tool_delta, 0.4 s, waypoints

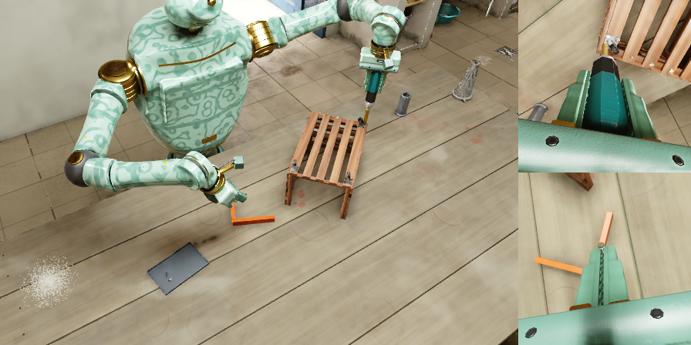R -44 868 747, 50 81 31, 53 0 -85, 2. L 358 741 1085, 1 100 -1, -97 1 23, 29. Base. Camera 1038, 0 72 70, 100 -1 0

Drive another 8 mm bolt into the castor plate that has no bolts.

R500500501500500500499 L500500504499500500471 B500499500
